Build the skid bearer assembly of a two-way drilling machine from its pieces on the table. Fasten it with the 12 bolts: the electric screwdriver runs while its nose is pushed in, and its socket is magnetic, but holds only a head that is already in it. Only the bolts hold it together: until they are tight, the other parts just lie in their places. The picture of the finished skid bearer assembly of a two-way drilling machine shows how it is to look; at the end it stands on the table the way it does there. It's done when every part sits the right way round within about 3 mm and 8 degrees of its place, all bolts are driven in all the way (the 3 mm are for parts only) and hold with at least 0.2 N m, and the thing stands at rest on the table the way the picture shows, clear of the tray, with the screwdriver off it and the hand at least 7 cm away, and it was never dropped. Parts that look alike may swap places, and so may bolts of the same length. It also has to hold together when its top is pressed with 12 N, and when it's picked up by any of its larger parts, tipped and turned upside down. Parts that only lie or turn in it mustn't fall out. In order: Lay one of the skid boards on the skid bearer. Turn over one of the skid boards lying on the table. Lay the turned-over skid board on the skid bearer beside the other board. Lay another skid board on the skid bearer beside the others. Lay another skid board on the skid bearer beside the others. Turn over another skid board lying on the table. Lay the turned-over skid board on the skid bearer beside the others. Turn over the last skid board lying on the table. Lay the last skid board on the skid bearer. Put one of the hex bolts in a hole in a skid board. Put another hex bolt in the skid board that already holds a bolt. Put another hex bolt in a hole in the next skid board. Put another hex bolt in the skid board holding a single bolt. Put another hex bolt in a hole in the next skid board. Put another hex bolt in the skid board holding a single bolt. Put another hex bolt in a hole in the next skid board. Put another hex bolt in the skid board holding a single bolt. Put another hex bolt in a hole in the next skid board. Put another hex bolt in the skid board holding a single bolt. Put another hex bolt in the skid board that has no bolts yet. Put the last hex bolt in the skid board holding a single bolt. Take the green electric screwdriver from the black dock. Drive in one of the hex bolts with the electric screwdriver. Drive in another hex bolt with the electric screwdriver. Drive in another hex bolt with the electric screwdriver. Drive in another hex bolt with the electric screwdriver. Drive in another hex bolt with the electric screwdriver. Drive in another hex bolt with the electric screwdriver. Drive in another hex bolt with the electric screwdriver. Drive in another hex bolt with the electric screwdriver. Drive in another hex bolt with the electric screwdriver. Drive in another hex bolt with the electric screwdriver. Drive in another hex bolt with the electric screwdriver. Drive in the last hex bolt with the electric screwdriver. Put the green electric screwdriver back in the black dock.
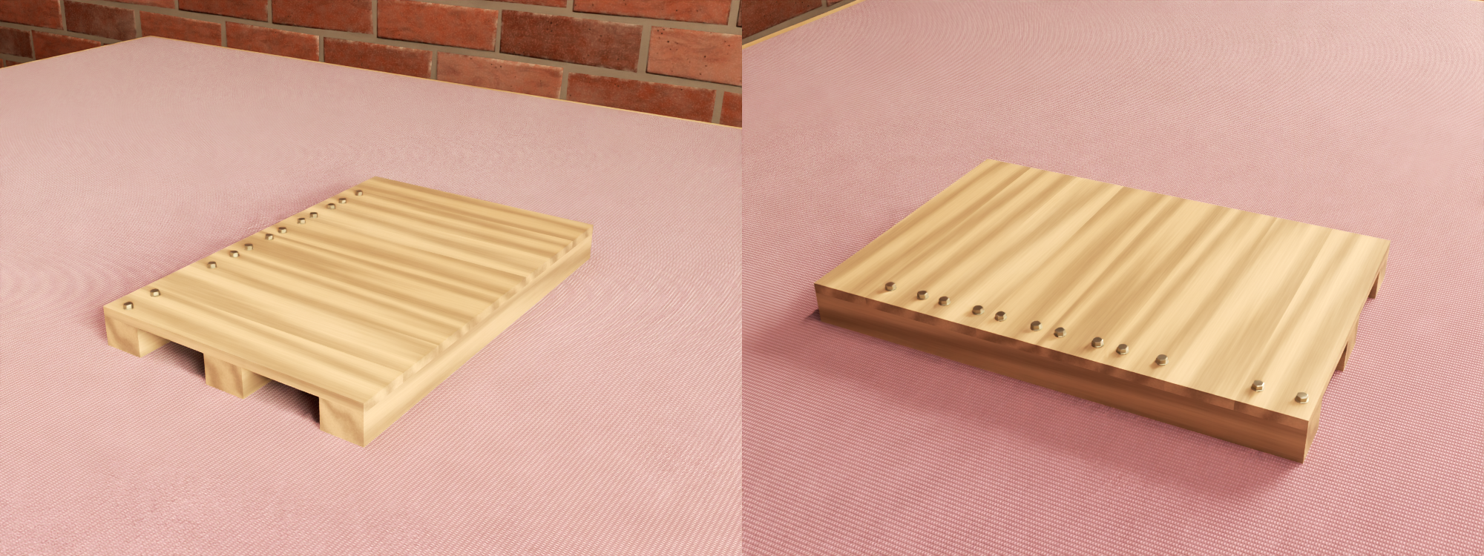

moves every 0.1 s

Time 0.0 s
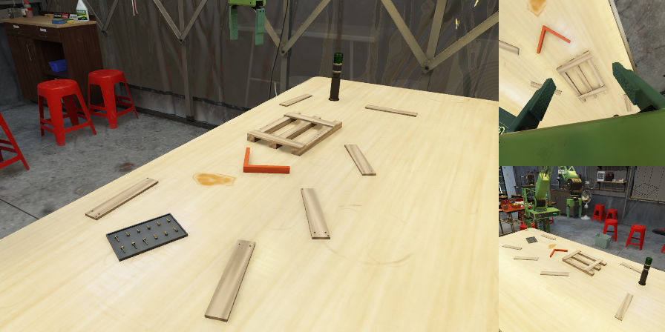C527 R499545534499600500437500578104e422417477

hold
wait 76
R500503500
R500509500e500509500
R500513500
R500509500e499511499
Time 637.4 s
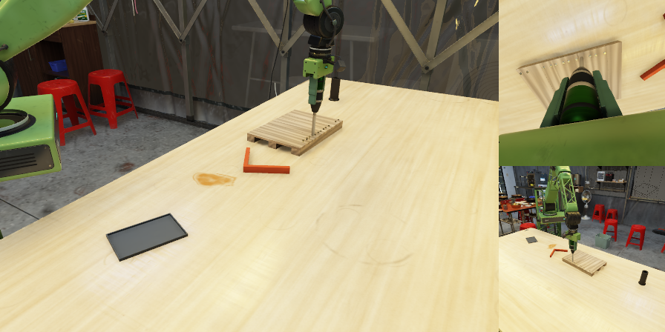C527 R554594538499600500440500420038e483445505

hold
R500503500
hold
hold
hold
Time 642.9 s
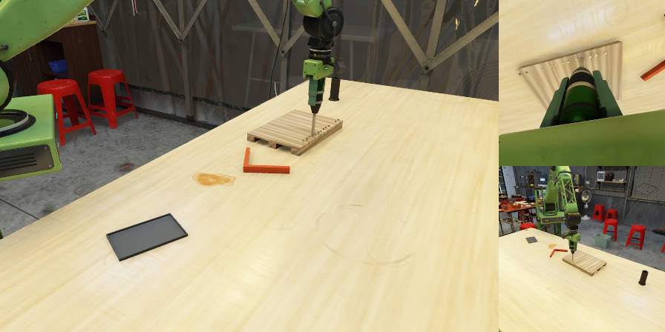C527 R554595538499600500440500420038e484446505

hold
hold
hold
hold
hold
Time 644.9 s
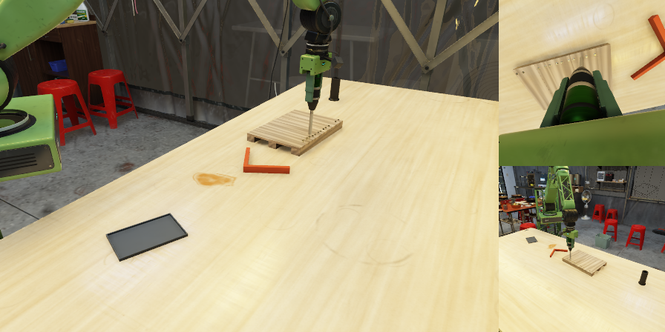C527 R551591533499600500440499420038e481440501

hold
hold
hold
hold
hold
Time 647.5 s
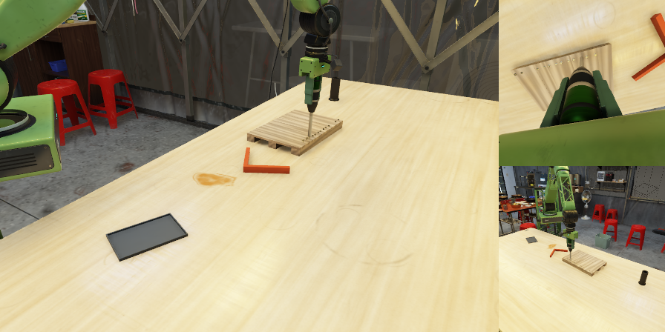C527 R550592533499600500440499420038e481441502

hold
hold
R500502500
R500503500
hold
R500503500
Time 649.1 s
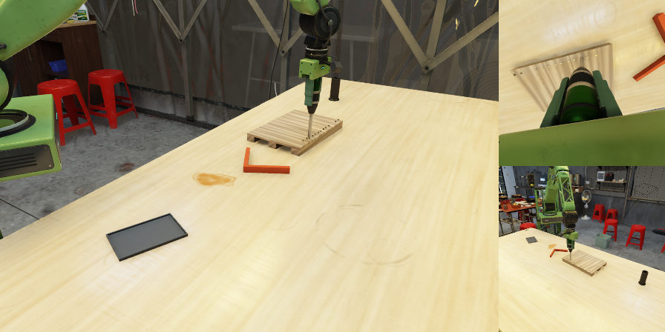C527 R551594533499600501440500420038e482442502

hold
hold
hold
hold
hold
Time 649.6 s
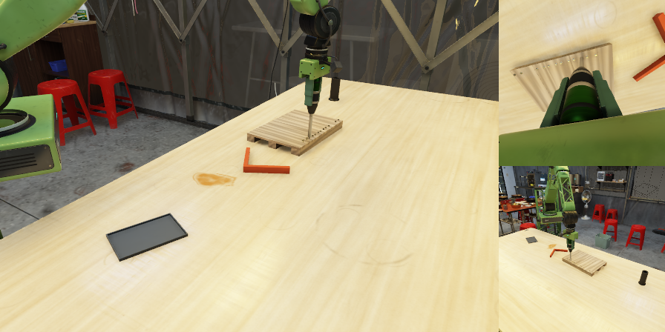C527 R551594533499600501440500420038e482442502

hold
R500504500
hold
hold
hold
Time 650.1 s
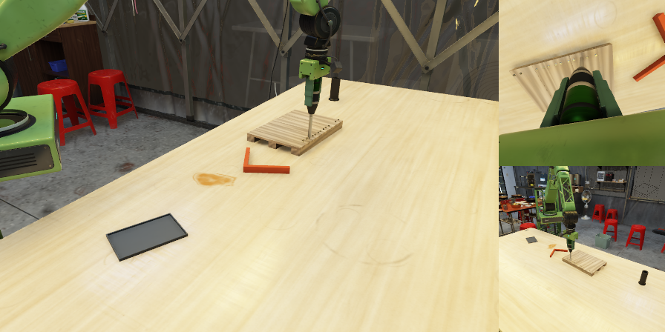C527 R551594534499600500440500420038e482442502

hold
hold
R500503499
hold
hold
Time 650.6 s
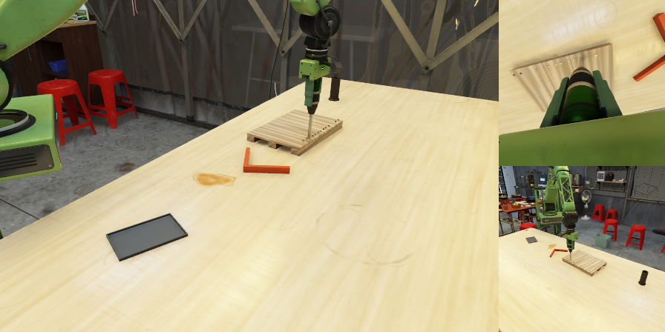C527 R551594533499600501440500420038e482442502

hold
hold
hold
hold
R500503500
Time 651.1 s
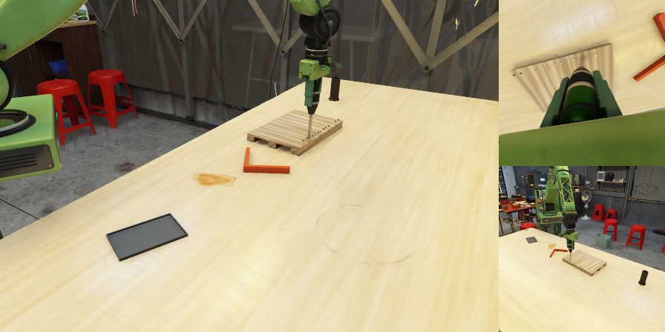C527 R551594533499600501440500420038e482442502

hold
hold
R500503499
hold
hold
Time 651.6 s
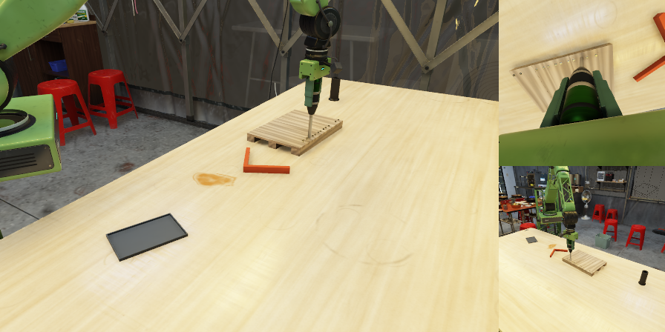C527 R551594533499600501440500420038e482442502

hold
hold
R500503500
hold
R500504499
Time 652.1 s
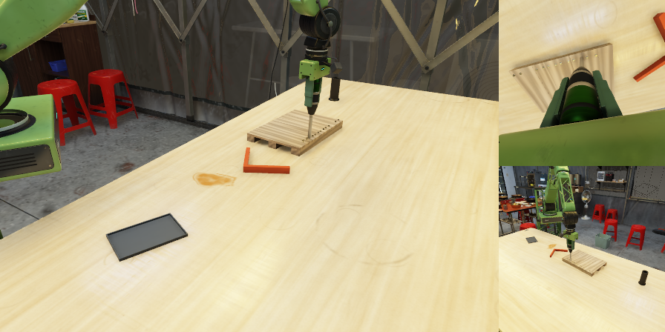C527 R551594534499600500440499420038e482442502

hold
hold
hold
hold
hold
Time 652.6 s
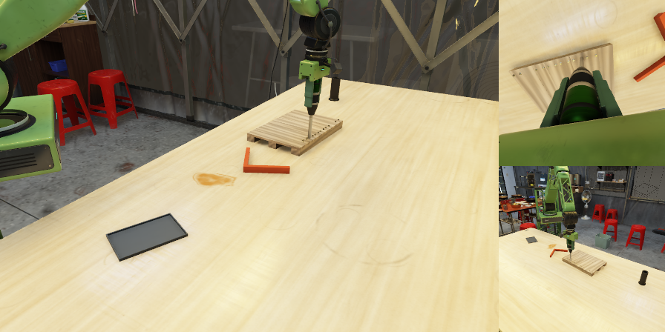C527 R551595533499600501440500420038e482443502

hold
hold
R500504500
hold
hold
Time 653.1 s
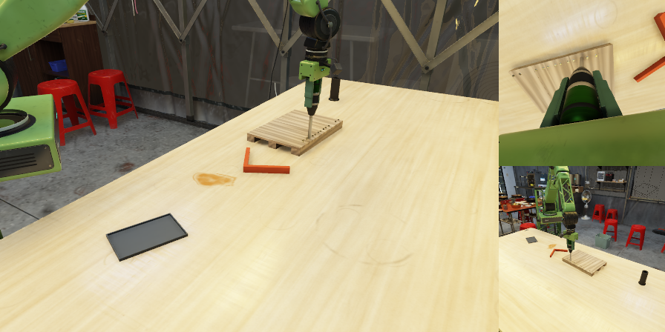C527 R551595534499600500440500420038e483443502

hold
hold
hold
hold
R499504499
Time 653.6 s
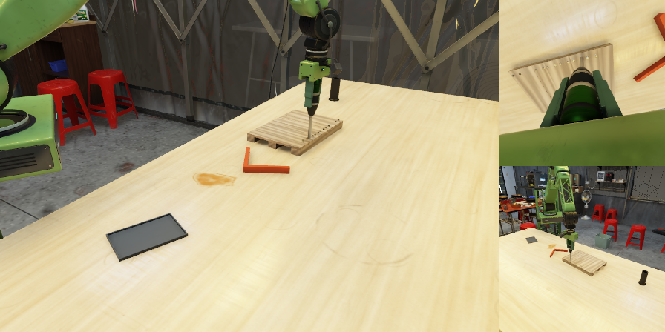C527 R551595534499600500440500420038e483443502

hold
R500503499
hold
hold
hold
hold
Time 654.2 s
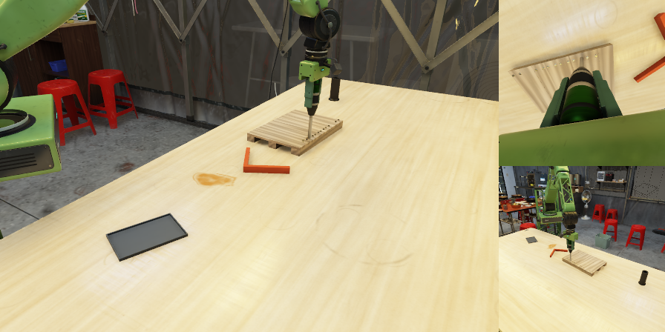C527 R551595533499600501440500420038e483443502

hold
hold
hold
hold
hold
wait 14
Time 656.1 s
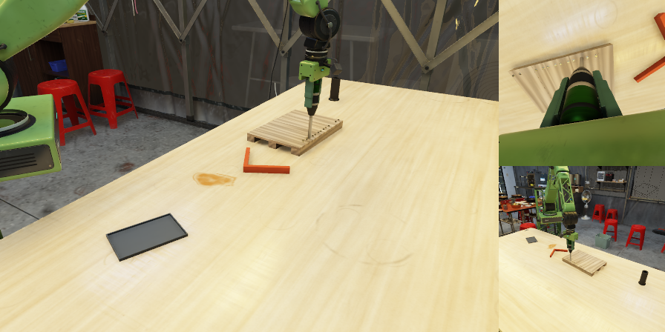C527 R551595533499600501440500420038e483443502

R500491500
R500468501
R497465497
R493485491
R494510489
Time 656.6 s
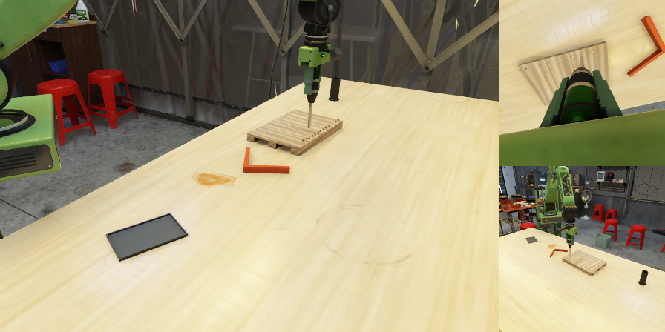C527 R549585532499600500440500420038e478436500

R497515494
R498509498
hold
R500501500
hold
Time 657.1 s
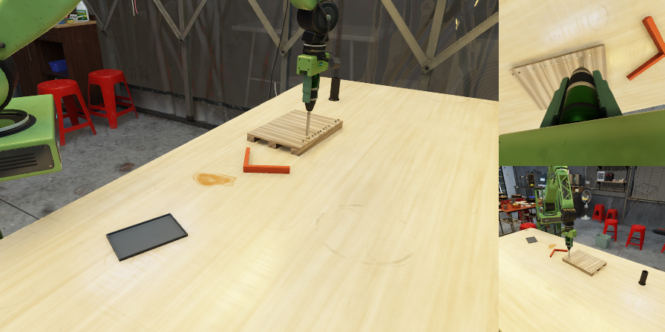C527 R548590530499600500440499420038e480438500

hold
hold
hold
hold
hold
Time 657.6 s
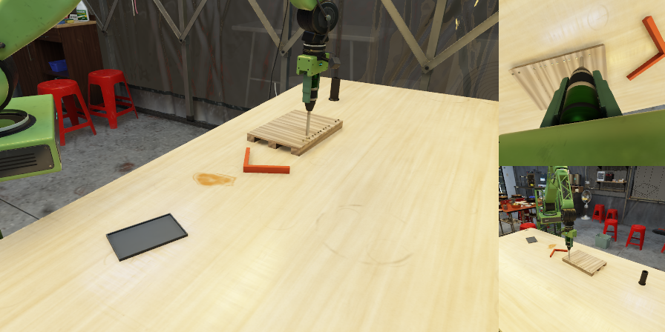C527 R548590530499600500440499420038e480438500

hold
hold
hold
hold
hold
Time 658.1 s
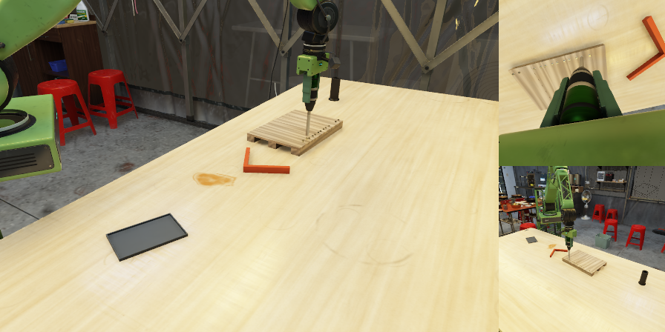C527 R548590530499600500440499420038e480438500

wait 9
R500500500
R499502500
R499503500
R500503500
R500502500
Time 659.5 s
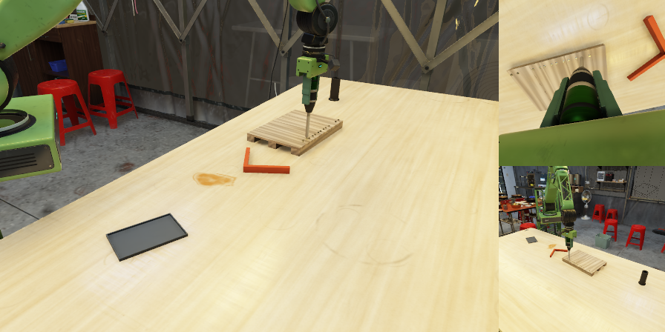C527 R548592530499600500440499420038e480439500

R500503500
R500503500
R500503500
R500503499
R500504499
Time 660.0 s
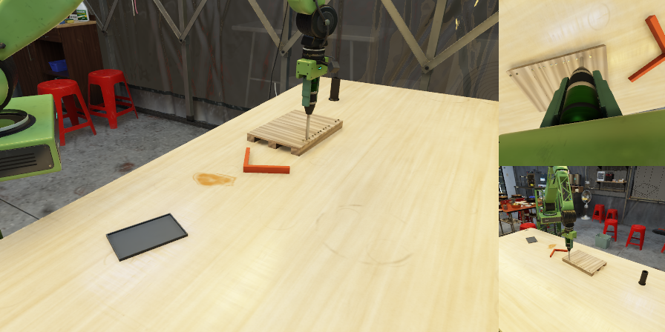C527 R548593530499600500440500420038e481440500

hold
hold
hold
R500503500
hold
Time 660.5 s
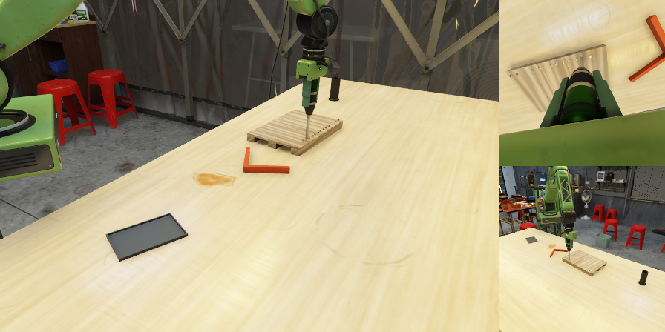C527 R548594530499600501440500420038e481440500

hold
hold
hold
R500503499
hold
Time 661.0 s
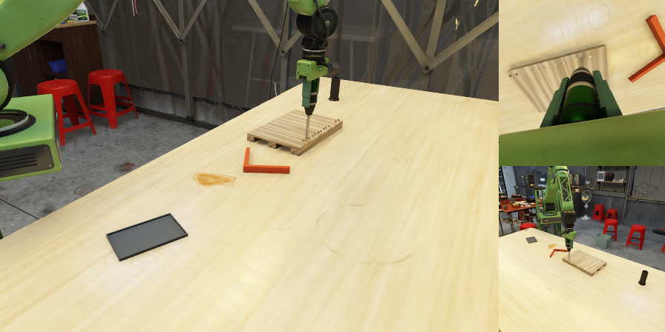C527 R548594530499600500440500420038e481440500

R499503500
R499503500
hold
R500503500
hold
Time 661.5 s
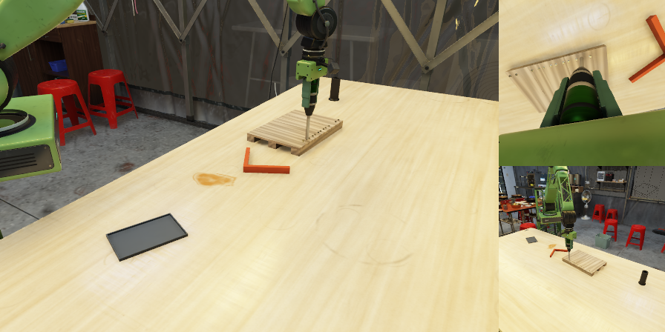C527 R548594530499600500440500420038e481440501

R500504500
hold
hold
hold
hold
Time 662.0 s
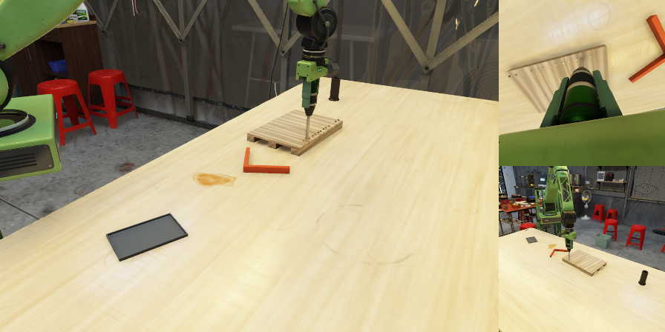C527 R548594530499600500440500420038e481441500

hold
hold
hold
hold
R499504500
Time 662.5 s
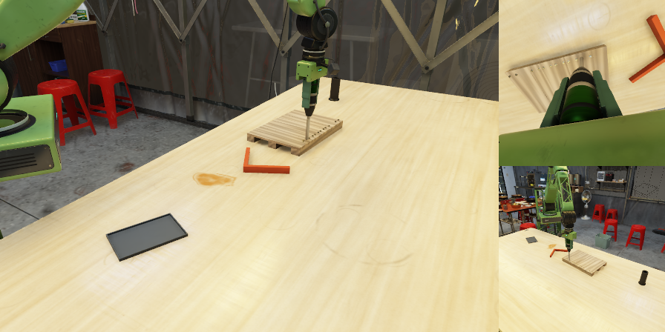C527 R548594530499600500440500420038e481441500

R500504499
hold
hold
hold
R500504500
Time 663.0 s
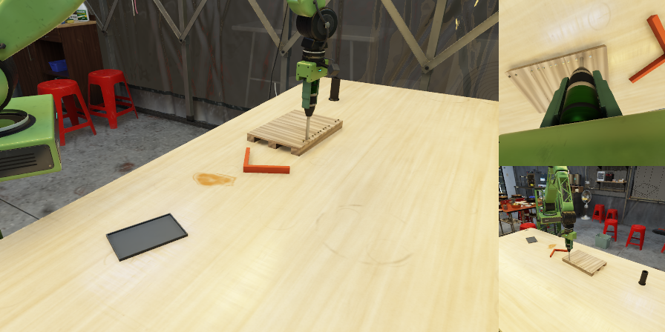C527 R548595530499600500440500420038e482441500

hold
hold
hold
R499504500
hold
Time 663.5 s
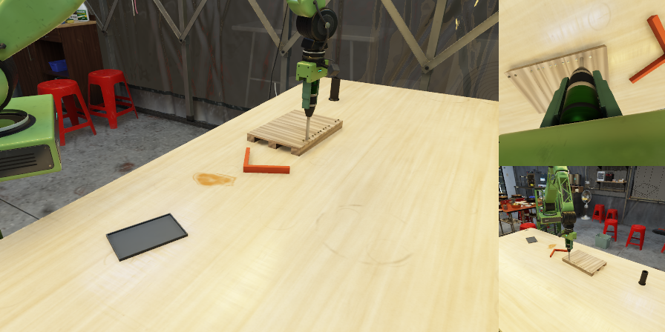C527 R548595530499600500440500420038e482441501

hold
hold
R500504500
hold
hold
